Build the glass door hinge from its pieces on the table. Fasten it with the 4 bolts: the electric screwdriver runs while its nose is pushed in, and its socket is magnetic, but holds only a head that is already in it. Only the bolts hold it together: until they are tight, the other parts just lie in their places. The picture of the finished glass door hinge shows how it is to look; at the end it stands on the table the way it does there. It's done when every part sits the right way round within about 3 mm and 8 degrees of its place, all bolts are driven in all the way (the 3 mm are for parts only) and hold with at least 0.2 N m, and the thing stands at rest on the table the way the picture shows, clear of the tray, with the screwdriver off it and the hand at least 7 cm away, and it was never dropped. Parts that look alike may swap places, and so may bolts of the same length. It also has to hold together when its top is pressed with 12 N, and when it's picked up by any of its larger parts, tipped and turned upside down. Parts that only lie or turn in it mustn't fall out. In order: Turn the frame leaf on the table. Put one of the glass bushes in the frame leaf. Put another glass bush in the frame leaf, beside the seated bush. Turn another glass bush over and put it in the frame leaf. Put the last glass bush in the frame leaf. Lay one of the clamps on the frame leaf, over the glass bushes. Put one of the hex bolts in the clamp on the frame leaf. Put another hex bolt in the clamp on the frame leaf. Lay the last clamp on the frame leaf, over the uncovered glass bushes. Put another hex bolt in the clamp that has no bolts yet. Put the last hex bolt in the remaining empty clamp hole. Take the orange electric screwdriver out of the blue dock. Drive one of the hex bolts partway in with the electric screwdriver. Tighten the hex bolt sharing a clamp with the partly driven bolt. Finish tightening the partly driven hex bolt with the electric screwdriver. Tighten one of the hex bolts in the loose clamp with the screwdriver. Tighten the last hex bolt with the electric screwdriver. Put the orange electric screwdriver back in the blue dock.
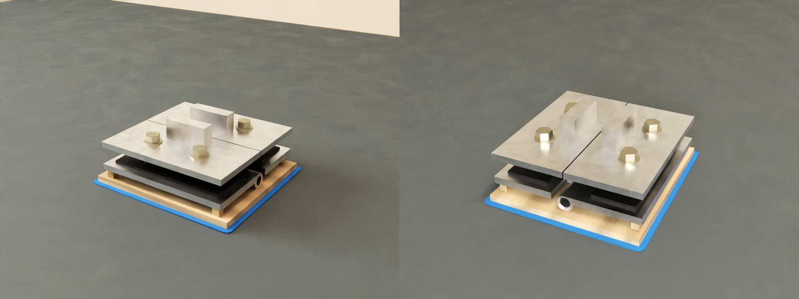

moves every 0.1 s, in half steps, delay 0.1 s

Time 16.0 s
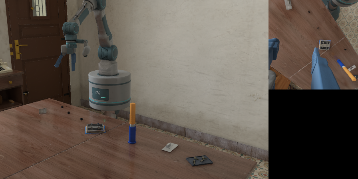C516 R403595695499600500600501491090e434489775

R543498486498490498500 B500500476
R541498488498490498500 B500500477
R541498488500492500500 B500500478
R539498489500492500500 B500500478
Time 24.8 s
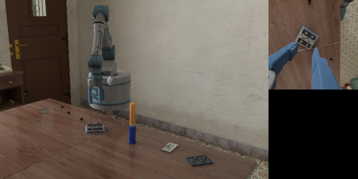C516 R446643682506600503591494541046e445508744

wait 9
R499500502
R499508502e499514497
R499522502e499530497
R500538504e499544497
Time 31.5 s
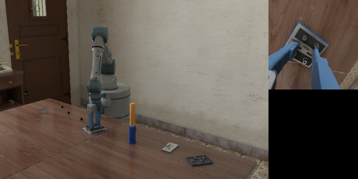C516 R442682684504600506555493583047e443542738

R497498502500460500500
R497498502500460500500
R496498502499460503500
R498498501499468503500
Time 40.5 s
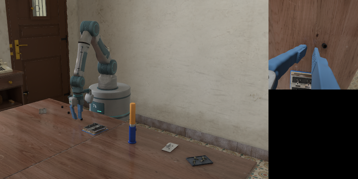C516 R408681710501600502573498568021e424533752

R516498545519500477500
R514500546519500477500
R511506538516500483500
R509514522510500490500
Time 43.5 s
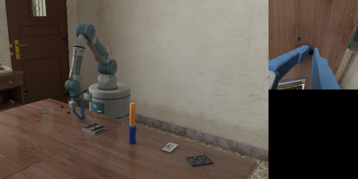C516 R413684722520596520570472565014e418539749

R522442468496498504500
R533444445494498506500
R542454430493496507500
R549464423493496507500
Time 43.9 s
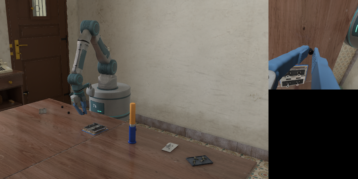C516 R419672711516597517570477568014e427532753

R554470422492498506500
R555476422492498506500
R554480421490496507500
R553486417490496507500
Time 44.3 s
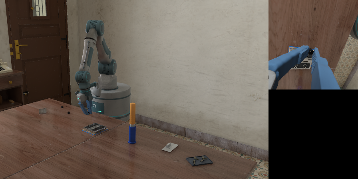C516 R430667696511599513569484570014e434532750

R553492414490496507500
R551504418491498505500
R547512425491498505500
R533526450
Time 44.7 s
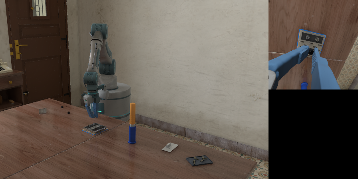C516 R442668675505600507568492573014e443539742

R518536475496498501500
R505536493
R501528499497500500500
R501514501
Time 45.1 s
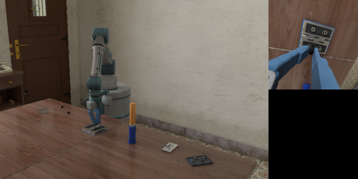C516 R445675672504600505568494573014e445543737

hold
hold
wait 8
R497502503
R496508504
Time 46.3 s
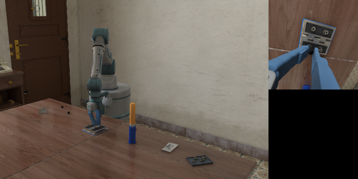C516 R445676672504600505568494573014e445544736

R496512504501500501500
R498512504
R500508503500500500500
hold
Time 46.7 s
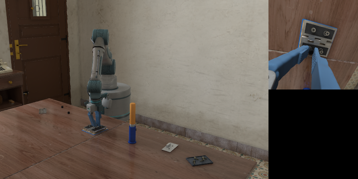C516 R444679672503600505568494573014e444546735

R499500501
hold
R499500501
R499500501
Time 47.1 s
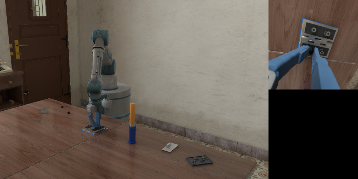C516 R444680672504600505568494573014e444546735

R499500501
R497502500
R497500500
R496500498
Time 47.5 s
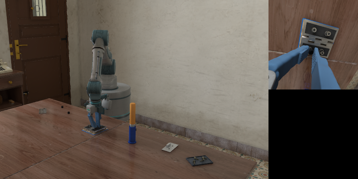C516 R444680671504600505568494573014e444547734

R497500500504500496500
R497498500512500489500
R496498498518500484500
R496498498519500482500
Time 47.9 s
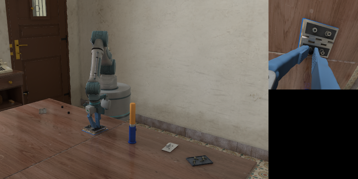C516 R444680671509599512567485572014e441551732

R497496500516500482500
R497496500516500482500
R497498500513500488500
R499498501506500495500
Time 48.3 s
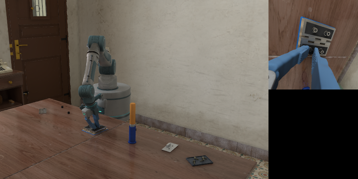C516 R443680671522594526564466569014e437558727

hold
R500498503500500500500
hold
hold
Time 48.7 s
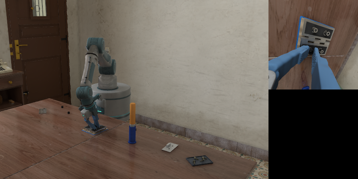C516 R443680671523593527564464568014e437559727

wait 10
R500498503
hold
hold
R500500503
R500502503
R501504501
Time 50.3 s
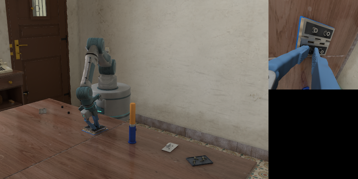C516 R444680671523593527564464568014e437559727

R501504501500500500514
R500500503500500500508
hold
hold
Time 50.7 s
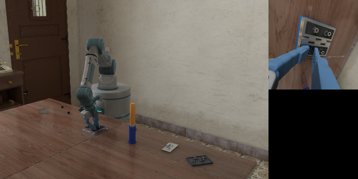C516 R444681671523593527564464568014e437560726

hold
hold
R500496503
R500486503
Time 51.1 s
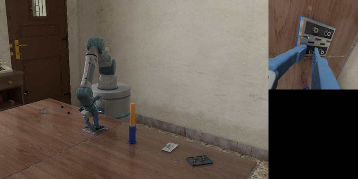C516 R444681671523593527564464568022e437560726

R501472501
R494456497
R489448494
R489450494
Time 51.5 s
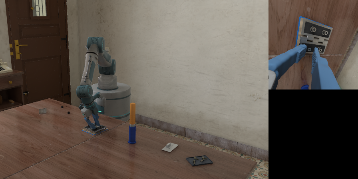C516 R444676671523593527564464568022e437557728

R495458494
R497476497
R500490500
hold
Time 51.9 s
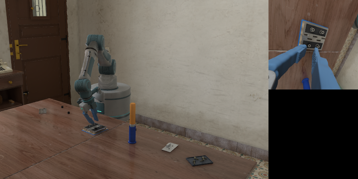C516 R442668669523593527564464568022e437554730

hold
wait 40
R500498503499500499503
R511498503497502500500
R528500504497504503495
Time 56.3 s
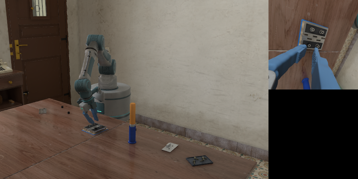C516 R442668669524593527563464568026e437554730

R552502501494508505500
R571504499491512508500
R582500501490516510500
R588494502489520511506
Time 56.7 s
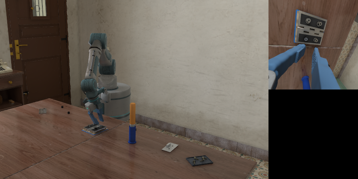C516 R452670669522595522569469566025e443551731

R589492500488520513500
R591496500488520514500
R593498501487522513500
R595500502488522513515
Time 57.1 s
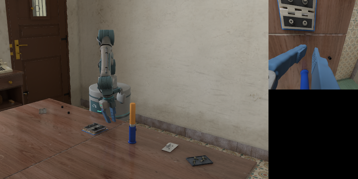C516 R471669669514598512580481557021e455546735

R593504504488520514500
R588512501492518514485
R571530500493516512500
R550546498494512508500
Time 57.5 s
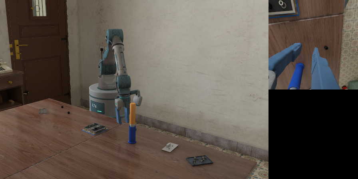C516 R491671669505600503589495545037e469546738

R524546500496506505500
R508530501497502501500
R498514504
hold
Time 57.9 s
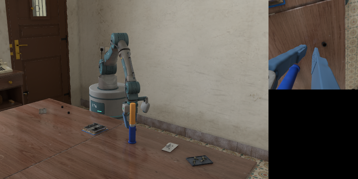C516 R498680668500600500592500540021e475551735

hold
hold
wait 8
R502498505501500498500
R507498514503500493500
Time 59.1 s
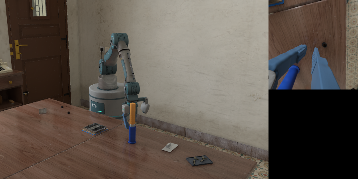C516 R498681668501600500592500540021e475552735

R512498523506500485500
R518498534510500476500
R520498539512500473500
R521498537513500471500
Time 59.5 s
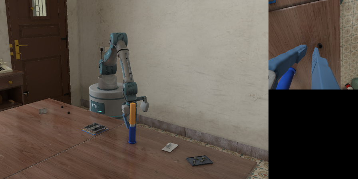C516 R501681672510599504591489540021e473551735

R520504530510502476500
R515514520506502485500
R512520512
R508518508
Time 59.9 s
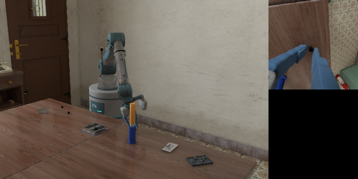C516 R504683678526596511588472537021e470551734

R504512506
R502508505
R503504503
hold
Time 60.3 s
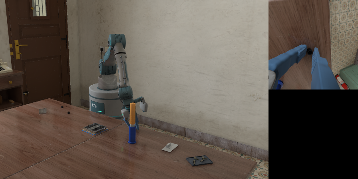C516 R506686679527596511588471537021e471553733

hold
R499496502500500500479
hold
hold
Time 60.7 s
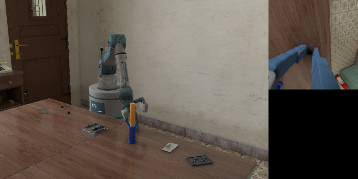C516 R506687679527596512588471537019e471553733

hold
hold
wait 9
R499496502
R499484502
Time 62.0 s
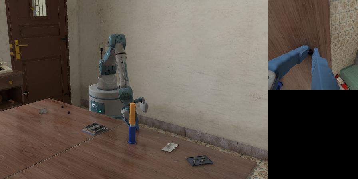C516 R506687679527596512588471537015e471553733

R497468501
R484450502499504502500
R467440501498508506500
R445442501497514507500
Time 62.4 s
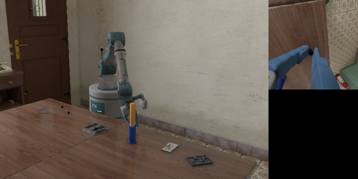C516 R504679679526596510589472536015e470550735

R428452504498518510500
R418460505499520510500
R411464501496520511500
R406472501496520514500
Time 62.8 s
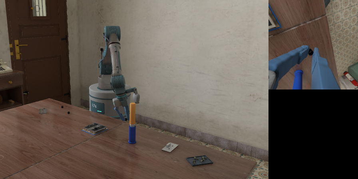C516 R488670679521598505595478524015e463540742

R403480500499520514500
R402486499499520514500
R401490499500520512500
R405502501499518512500
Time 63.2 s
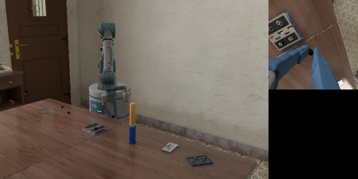C516 R465666679512599501599488508015e452535746

R413516503499516510500
R442530503500512508500
R472538502500506506500
R494538500500502504500
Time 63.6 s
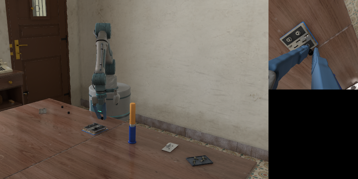C516 R452671679508600501600492499015e448536744

R500528502
R500516504
hold
hold
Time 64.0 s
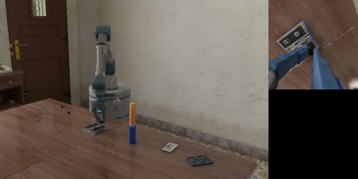C516 R452676679506600501600494499015e448540741

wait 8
R500498502
R498504498
R498510496
R498510498
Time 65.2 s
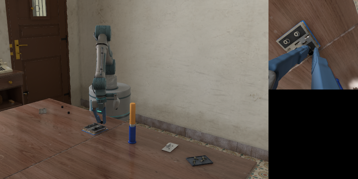C516 R452677678506600501600494499015e448541740

R498506502
R500502502
R500502502
R500502502
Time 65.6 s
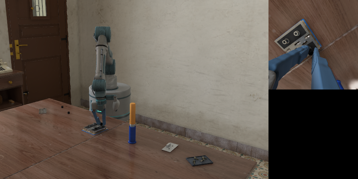C516 R452679678507600501600494499015e448542739

hold
R498500504
R496500504
R496500502
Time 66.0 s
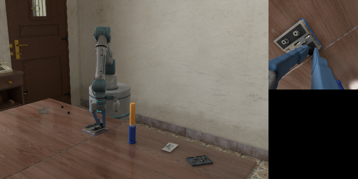C516 R452680678506600500600494499015e448542739

R496500502
R496502502
R496502502500500498500
R496498502500500488500
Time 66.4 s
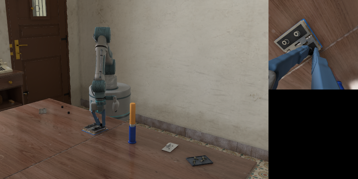C516 R451680678507600501600493499015e447542738

R496498502500500478500
R496498502500500474500
R496498504500500474500
R496498504500502474500
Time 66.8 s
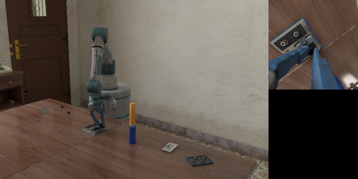C516 R451680678520598501598480499014e442543738

R496496502500502476500
R498498502500500486500
hold
R500498504
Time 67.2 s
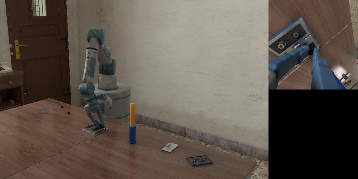C516 R451680678536593500593464498014e436545737

R500498502498500500500
hold
R500498502
hold
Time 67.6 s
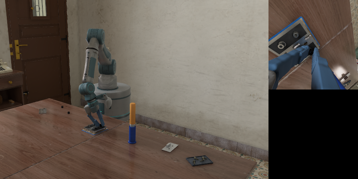C516 R451680678536593500593464499014e436545737

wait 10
R500498504
R500502504
R500504504
R500504504
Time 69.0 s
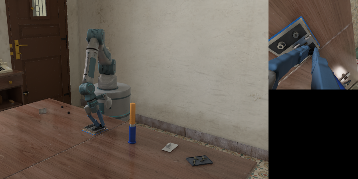C516 R451681678536593500593464499014e436545736

R500502504500500500515
R500500504500500500508
hold
hold
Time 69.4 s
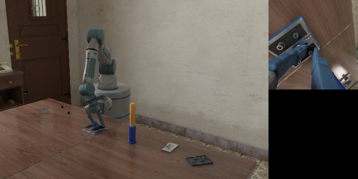C516 R451681678536593500593464499021e436546736

R498496502
R498484502
R496468502
R492450502
